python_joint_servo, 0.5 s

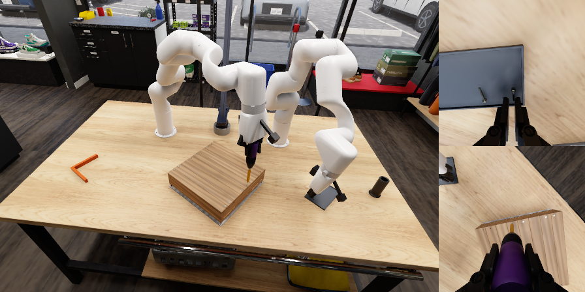R joints 63 31 -23 69 12 73 -2, 500 152 287, 11 11 -99, 69 -73 -1, 36. L joints -17 13 0 133 7 43 21, 454 440 42, -13 -12 -98, 69 -73 0, 8. Camera 1147 87 807, -78 -7 -63, -11 99 3
right.servo_j([1.100, 0.544, -0.401, 1.209, 0.214, 1.279, -0.035])
right.gripper.move(0.036)
left.servo_j([-0.300, 0.234, -0.006, 2.323, 0.119, 0.744, 0.361])
left.gripper.move(0.008)

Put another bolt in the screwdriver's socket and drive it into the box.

right.servo_j([1.102, 0.546, -0.401, 1.220, 0.213, 1.274, -0.034])
right.gripper.move(0.000)
left.gripper.move(0.009)
